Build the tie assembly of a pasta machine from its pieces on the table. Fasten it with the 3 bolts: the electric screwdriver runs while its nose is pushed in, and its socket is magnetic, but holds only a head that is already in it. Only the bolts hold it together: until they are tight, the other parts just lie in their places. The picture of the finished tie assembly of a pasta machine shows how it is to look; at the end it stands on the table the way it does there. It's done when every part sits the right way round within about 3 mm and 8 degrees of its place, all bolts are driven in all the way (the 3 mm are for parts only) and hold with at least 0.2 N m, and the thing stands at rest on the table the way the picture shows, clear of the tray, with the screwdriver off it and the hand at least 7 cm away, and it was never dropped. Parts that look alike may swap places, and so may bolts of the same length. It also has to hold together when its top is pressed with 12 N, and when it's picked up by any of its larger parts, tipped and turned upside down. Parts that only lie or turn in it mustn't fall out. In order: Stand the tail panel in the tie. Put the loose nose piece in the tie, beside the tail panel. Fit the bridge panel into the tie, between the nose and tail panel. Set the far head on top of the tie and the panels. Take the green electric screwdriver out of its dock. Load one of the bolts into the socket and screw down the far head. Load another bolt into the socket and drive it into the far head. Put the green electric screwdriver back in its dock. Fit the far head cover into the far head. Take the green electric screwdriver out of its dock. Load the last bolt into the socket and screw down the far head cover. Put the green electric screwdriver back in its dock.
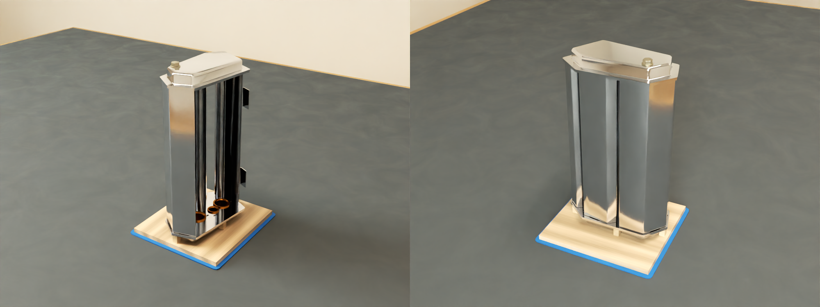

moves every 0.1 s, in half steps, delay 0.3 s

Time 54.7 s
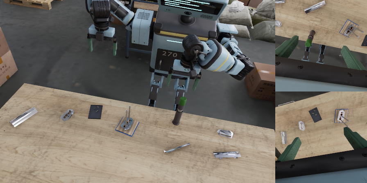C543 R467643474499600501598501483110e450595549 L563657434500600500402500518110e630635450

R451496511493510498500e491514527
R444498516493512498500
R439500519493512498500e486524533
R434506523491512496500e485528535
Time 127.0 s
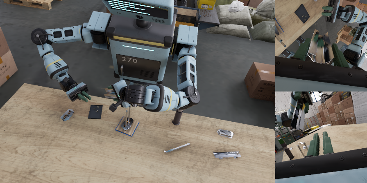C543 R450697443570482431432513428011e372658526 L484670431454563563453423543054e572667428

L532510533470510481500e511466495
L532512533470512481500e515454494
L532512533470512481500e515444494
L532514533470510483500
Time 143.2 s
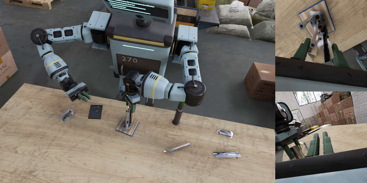C543 R450697443570482431432513428011e372657525 L507721454502600501451500587054e577659426

L498502501500498500500
hold
L502502499500498500500
hold
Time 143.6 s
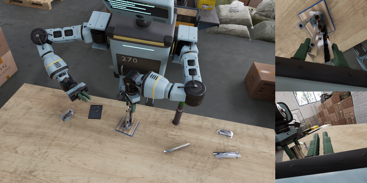C543 R450697443570482431432513428011e372657525 L507721454502600501452500588054e577659426

L504502499500500500500
L502502499
L500504500
L498504501
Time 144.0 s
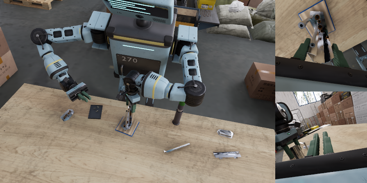C543 R450697443570482431432513428011e372657525 L507721454502600501451500587054e577659426

hold
hold
hold
hold
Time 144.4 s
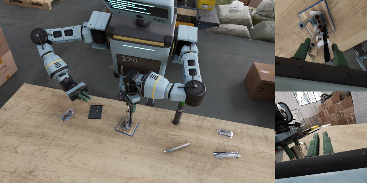C543 R450697443570482431432513428011e372657525 L507721454502600501451500587054e577659426

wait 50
L498502501
hold
L496500501
hold
L500502500
L504500499
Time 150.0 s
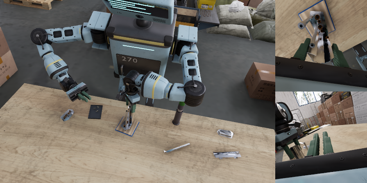C543 R450697443570482431432513428011e372657525 L507721454502600501451500587054e577659426

L504500499500502500500
hold
hold
L499500502
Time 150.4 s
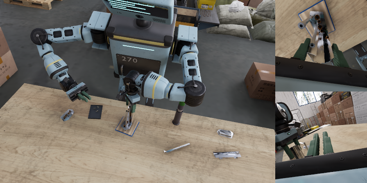C543 R450697443570482431432513428011e372657525 L507721454502600501451500587054e577659426

L497500503
L498502501500498500500
hold
L501502498
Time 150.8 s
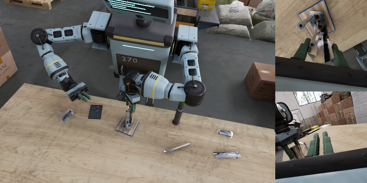C543 R450697443570482431432513428011e372657525 L507721454502600501452500588054e577659426

hold
L501502498
L500502500
L500504500
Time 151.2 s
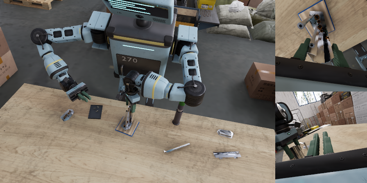C543 R450697443570482431432513428011e372657525 L507721454502600501451500587054e577659426

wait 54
L500502500
L499500498
L499500496
hold
hold
L502500501
L503500503498502501500
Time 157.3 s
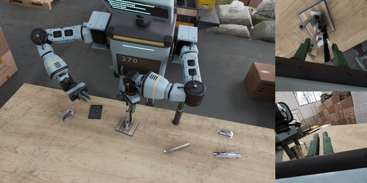C543 R450697443570482431432513428011e372657525 L507721454502600501451500587054e577659426

hold
L500500500
L498500499
L495500497
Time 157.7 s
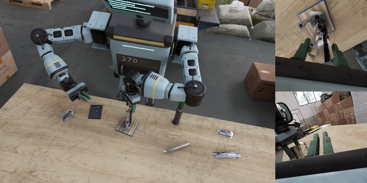C543 R450697443570482431432513428011e372657525 L507721454502600500452500587054e577659426

L498500499502498499500
hold
L504500501499498502500
L504500501
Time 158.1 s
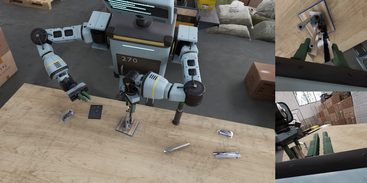C543 R450697443570482431432513428011e372657525 L507721454503600501451500587054e577659426

L504500499500502500500
L500502500
L498502501
hold
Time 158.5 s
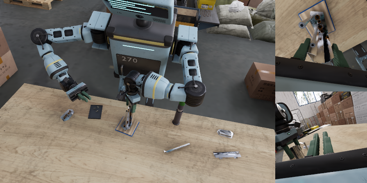C543 R450697443570482431432513428011e372657525 L507721454501600501451500587054e578659426

hold
L500502500
hold
hold
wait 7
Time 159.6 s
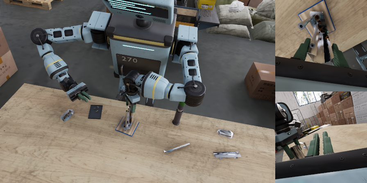C543 R450697443570482431432513428011e372657525 L507721454502600501451500587054e577659426

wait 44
L498500501
L498500501500498500500
hold
hold
L502500499
L501500498500502500500
hold
L500498500500502500500
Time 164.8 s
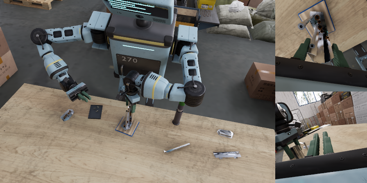C543 R450697443570482431432513428011e372657525 L507721454502600501450500587054e577659426

hold
L499500502498500501500
L499500502500498500500
L498500501500496500500
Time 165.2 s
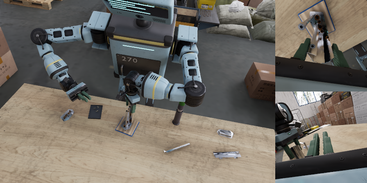C543 R450697443570482431432513428011e372657525 L507721454502600502452500588054e577659426

L499500498
L501500498
L501500498501502502500
L500500500
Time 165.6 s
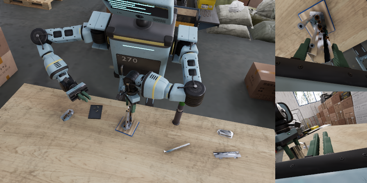C543 R450697443570482431432513428011e372657525 L507721454502600501450500587054e577659426

hold
hold
hold
L500500500
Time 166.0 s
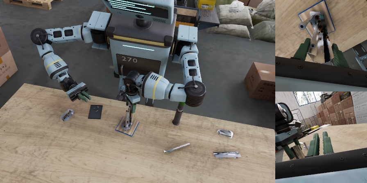C543 R450697443570482431432513428011e372657525 L507721454501600501451499587054e578660426

hold
hold
hold
L500502500
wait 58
L500504500500500500514
L500502500500500500508
hold
hold
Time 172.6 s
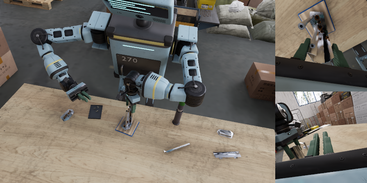C543 R450697443570482431432513428011e372657525 L507721454501600501451500587054e578660426

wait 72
E501500
E514501
E540503
E568504
E582505
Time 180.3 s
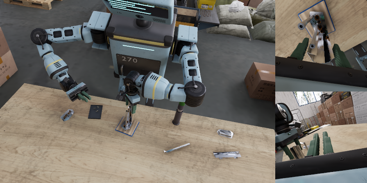C543 R450697443570482431432513428011e372657525 L507722454501600501451500587062e578660426

E574504
E548503
hold
hold
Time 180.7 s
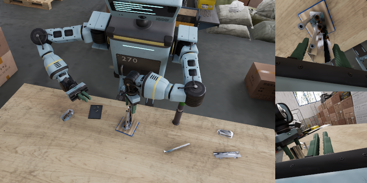C543 R450697443570482431432513428011e372657525 L507722454501600501451500587062e578660426

hold
hold
hold
hold
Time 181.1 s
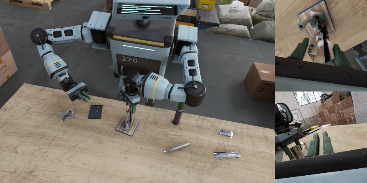C543 R450697443570482431432513428011e372657525 L507722454501600501451500587062e578660426

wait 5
L500494500
L500476500
L500456500e497468494
L500440500
L506436499
L523444491502502500500
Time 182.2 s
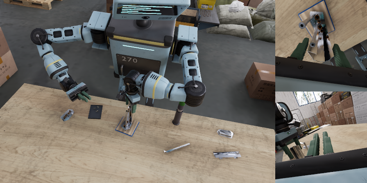C543 R450697443570482431432513428011e372657525 L507719454501600501451500587062e578659426

L547466482504504501500
L570494475504508502500
L585516468506508503500
L591524467506508503500
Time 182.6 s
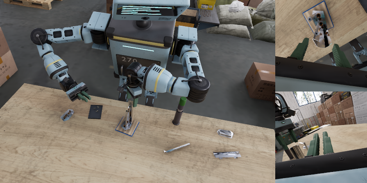C543 R450697443570482431432513428011e371657525 L509706453501600502451499587062e580651425

L591522465506508503500
L591522465506508503500e605502544
L591522465506508501500
L591522465506510501500
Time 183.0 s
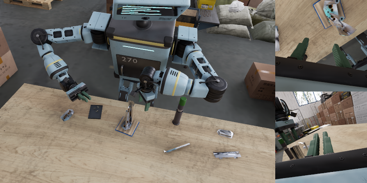C543 R450697443570482431432513428011e371657525 L527708446499600505457495590062e602652428

L593524468506510503500
L593522468506508503500
L591520467506508501500
L589522467506508501500
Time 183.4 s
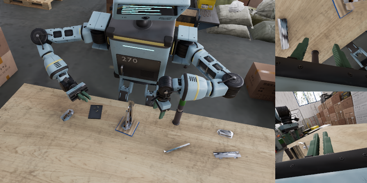C543 R450697443570482431432513428011e371657525 L547713439498599510463490592062e624653439

L589524465506508503500e546492550
L591522465506508503500
L591520465506508501500
L591522465506510501500
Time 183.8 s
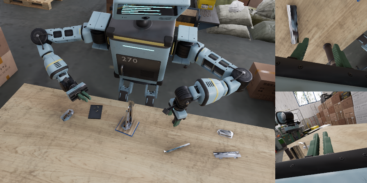C543 R450697443570482431432513428011e371657525 L567718432497599515469485594062e640654452

L591522465506510501500
L593520468506508501500
L593520466506508501500
L591520465506508501500
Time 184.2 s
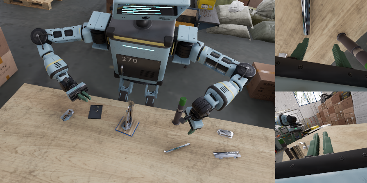C543 R450697443570482431432513428011e372657525 L587723424496598520476479595062e647653461

L591520465506508501500
L591522465506510501500e497498494
L591522463506510501493
L591520463504508501500
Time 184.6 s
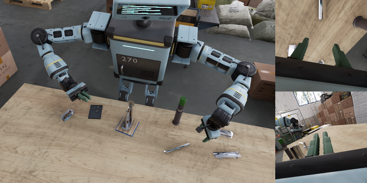C543 R450697443570482431432513428011e372657525 L608727416496597526482474595062e649654465

L587522467504508501491
L572518471504508499496
L555514477504506499496
L538510485
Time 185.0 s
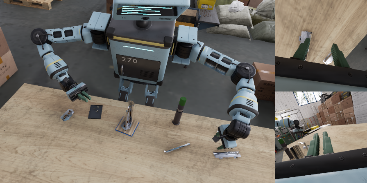C543 R450697443570482431432513428011e371657525 L626731409496595530488470595055e648655463

L525506491500502500500
L515504494500502500500
L506502497
hold
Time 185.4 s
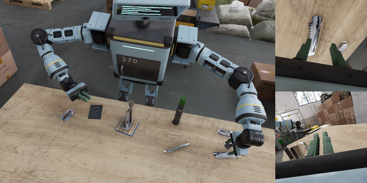C543 R450697443570482431432513428011e371657525 L641735403497594534493466594048e644657458

L500500500500500498500
hold
hold
hold
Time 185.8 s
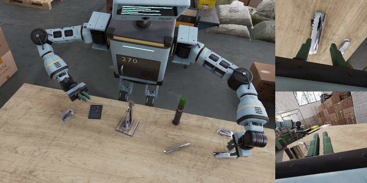C543 R450697443570482431432513428011e371657525 L643735403497594534494466594048e643658457

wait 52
L502506502500500500491
L503522508
L504538515500498500491
L504544519500498500491
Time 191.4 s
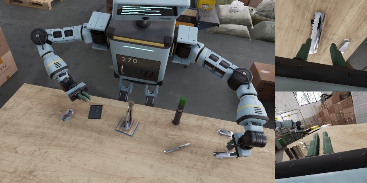C543 R450697443570482431432513428011e371657525 L643736403498594534494466594048e643658457

L504542517500498500491
L502534512498500500491
L499526510498500500491
L499518508500500500491e498500500
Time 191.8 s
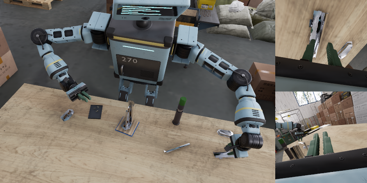C543 R450697443570482431432513428011e371657525 L644744406498594534493466594025e643660458

L499510504500500500495
L500508502
L501510504
L500506502
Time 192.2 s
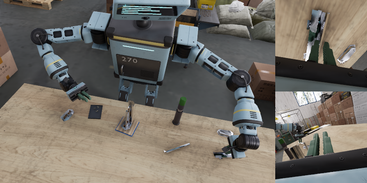C543 R450697443570482431432513428011e371657525 L644749408498594534493466594011e643662458

L500504502
hold
L500502500
L500502500
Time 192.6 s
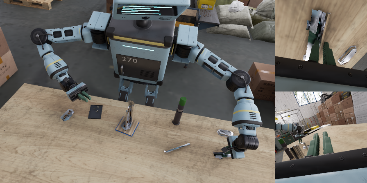C543 R450697443570482431432513428011e371657525 L644750408498594534492466594011e643662458

hold
hold
hold
hold
L500500500500500500489
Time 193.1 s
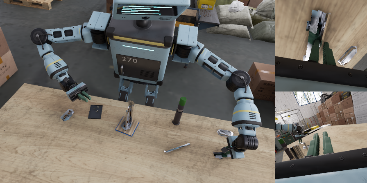C543 R450697443570482431432513428011e371657525 L644751409498594534492466594011e643663458

hold
hold
hold
hold
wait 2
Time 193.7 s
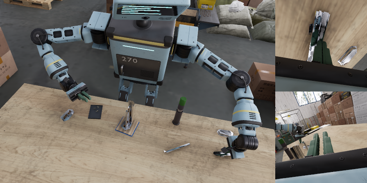C543 R450697443570482431432513428011e372657525 L644751409498594534492466594000e643663458

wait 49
R502498496504500501500 L500496500
R507496491510502503500 L500486500
R512494485514502504500 L500478500
R514492482520502505500 L496472499500502500500
R517490476523502507500 L490470499502506498500
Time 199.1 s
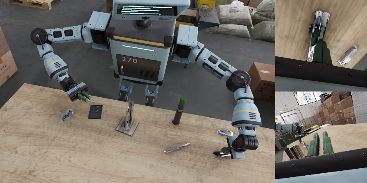C543 R450697443570483431432514428011e371657525 L644751409498594534492466594000e643663458

R520488472525504509500 L482470498503510494500
R522488473527504510500 L474474497501514492500
R519488476525502507500 L466478498501518490500
R517490480523502507500 L462480497504522488500
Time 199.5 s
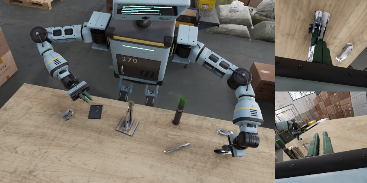C543 R453695439569496428430521432011e371655526 L643745409499594534494466594000e645660460

R515492480522504505500 L460482495502522488500
R514492484518504502500e502478472 L464486497502518488500
R512492483516504502500 L468488498503516490500
R512492483516504504500 L470488496503516490500
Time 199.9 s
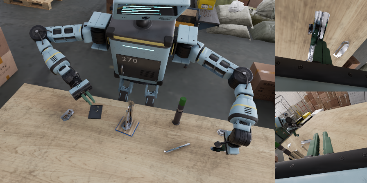C543 R458693433567514427427529438011e371654523 L636740408511593535504465593000e644658458

R514492482520506503500 L462484495502520488500
R517488476524510503500 L450480494498526486500e483490478
R520488472528512504500e525418431 L446478493498530484500
R520488470530512504500e533416434 L443476491498530482500
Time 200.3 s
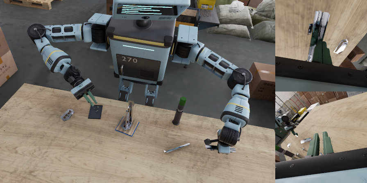C543 R461691430565525428425535444011e372648516 L629737407523591534514463592000e642658455

R522486471532514504500e540416437 L439476490496530481500
R522484469530514504500 L437474490496532481500e468498468
R522490473530514502500 L438478492496532481500
R519490474530516502500e558422455 L442476493494532483500
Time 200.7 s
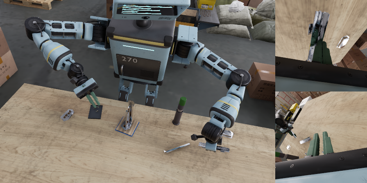C543 R465688424559540430420543458011e377631502 L617732405541588525528461588000e637656450

R524470471526516501500e563418464 L440460482490532485500
R524488473530516500500e569428464 L437478490492532483500e454492466
R522488473529516498500 L435478488490532485500e448478463
R522482473529516498500e592418477 L435472486488532484500e442458462
